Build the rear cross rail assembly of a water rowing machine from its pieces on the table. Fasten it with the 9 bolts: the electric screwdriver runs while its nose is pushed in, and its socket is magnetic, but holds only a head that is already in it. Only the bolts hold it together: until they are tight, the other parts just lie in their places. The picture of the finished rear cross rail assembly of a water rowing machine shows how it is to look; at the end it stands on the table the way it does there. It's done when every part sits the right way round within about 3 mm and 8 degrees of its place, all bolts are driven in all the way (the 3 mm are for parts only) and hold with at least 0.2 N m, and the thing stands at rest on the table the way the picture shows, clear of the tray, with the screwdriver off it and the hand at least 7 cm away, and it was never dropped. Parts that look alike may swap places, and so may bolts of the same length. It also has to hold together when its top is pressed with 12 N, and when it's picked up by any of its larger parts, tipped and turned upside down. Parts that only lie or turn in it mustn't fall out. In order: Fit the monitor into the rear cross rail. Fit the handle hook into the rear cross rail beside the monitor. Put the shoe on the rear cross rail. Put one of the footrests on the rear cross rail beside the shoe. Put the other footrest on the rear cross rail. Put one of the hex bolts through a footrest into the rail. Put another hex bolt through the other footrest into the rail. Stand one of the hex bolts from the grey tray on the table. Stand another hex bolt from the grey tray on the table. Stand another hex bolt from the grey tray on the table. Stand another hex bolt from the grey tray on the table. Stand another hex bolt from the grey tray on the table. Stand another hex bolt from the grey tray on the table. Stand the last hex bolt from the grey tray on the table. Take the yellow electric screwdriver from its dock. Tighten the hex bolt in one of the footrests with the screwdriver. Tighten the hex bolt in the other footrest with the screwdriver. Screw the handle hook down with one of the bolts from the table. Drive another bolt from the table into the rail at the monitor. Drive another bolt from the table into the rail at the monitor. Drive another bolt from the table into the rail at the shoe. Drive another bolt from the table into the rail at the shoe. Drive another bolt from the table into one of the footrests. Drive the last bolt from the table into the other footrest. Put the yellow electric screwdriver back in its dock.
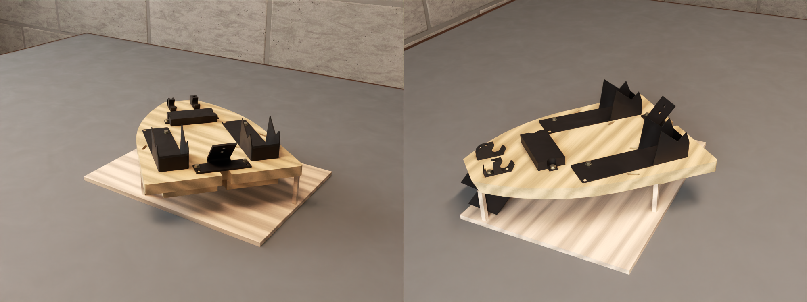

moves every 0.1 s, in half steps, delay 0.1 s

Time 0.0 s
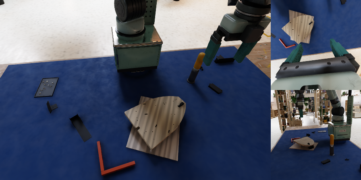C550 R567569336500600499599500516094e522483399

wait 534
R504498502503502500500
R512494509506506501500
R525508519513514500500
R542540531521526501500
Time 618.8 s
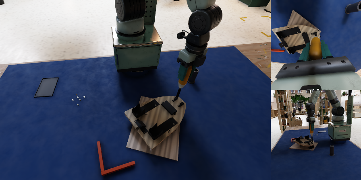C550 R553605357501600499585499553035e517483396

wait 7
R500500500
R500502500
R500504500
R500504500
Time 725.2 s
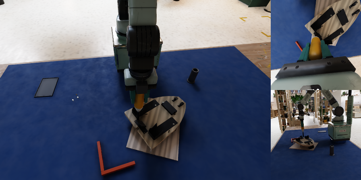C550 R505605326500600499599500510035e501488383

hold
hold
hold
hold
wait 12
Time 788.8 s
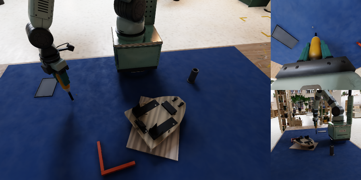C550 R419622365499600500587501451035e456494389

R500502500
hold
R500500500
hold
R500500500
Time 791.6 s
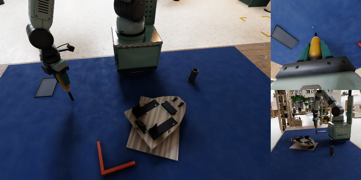C550 R419623365499600500587501451035e456494389

R514460479500498500500
R531456452500494500500
R548460432500492500500
R559464426500492500500
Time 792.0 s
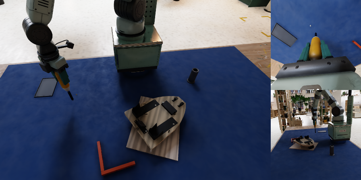C550 R425614355499600500589501454035e464491388

R563468428500492500500
R567472427500492500500
R571474429500492500500
R573474435500492500500
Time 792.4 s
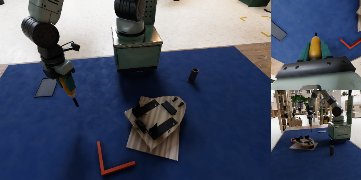C550 R437609342499600501591501459035e473490384

R577474437500492500500
R581474441500492500500
R583474447502492499500
R586474450502492499500
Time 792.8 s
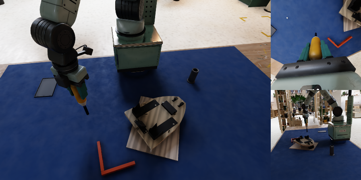C550 R456603328499600501594501465035e483489382

R587476452500492500500
R588476456500492500500
R590476462500492500500
R594476467500492500500
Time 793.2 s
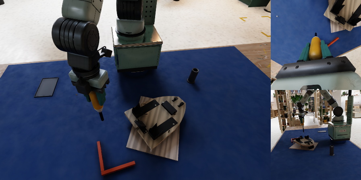C550 R473598319499600502595502470035e491490380

R597476472500492500500
R597476477500492500500
R595476481500492500500
R597478484500492500500
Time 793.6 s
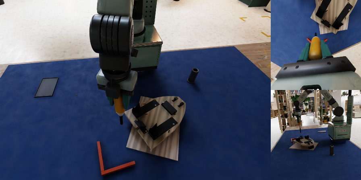C550 R494594314498600502597502476035e500490380

R601482489500494500500
R601486492500494500500
R589508496502494499500
R560542499500496500500
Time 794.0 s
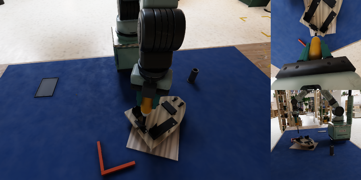C550 R515590311498600502598502481035e508491380

R534562501500496500500
R511558501
R503544500
R500524500
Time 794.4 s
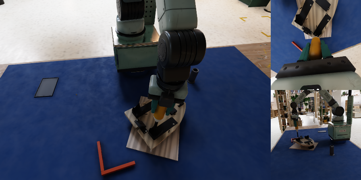C550 R522603311498600502598502483035e511496374

R500508500
R500504500
R500502500
hold
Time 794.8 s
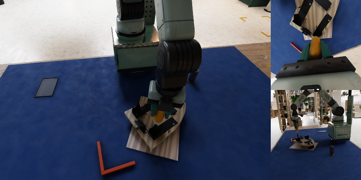C550 R522605311498600502598502483035e512497374

hold
hold
hold
hold
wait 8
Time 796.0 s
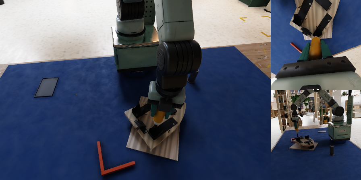C550 R522605311498600502598502483035e512497374

hold
hold
hold
hold
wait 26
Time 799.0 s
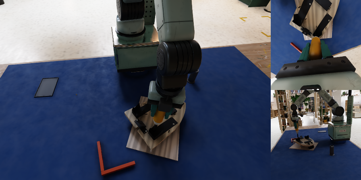C550 R522605311498600502598502483035e512497374

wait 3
R500500500
R498502504
R496504508500500503500
hold
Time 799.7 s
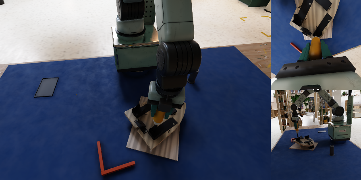C550 R521606312498600502598503483035e512497374

hold
hold
R501498502
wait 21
R500500500
R500504500
